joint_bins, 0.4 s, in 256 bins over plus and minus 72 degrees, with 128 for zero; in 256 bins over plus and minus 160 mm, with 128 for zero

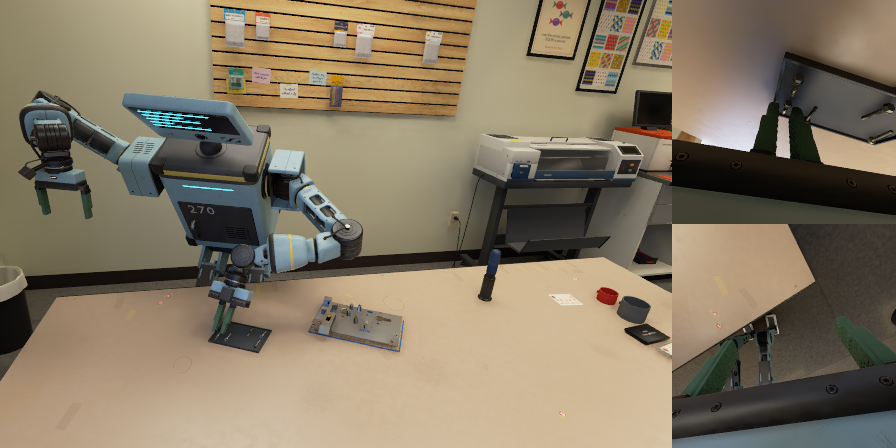R joints 9 128 36 117 125 -82 43, 415 -311 292, 0 0 -100, 0 -100 0, 110. L joints 100 47 -93 124 -144 67 80, 510 145 24, 56 -18 -81, 16 98 -11, 13. Torso joints 358. Base. Camera 1389 478 731, -92 -3 -38, -7 100 7

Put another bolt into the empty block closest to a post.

128 128 128 128 128 128 128 255 127 128 128 127 127 127 128 31 128 128 128 128
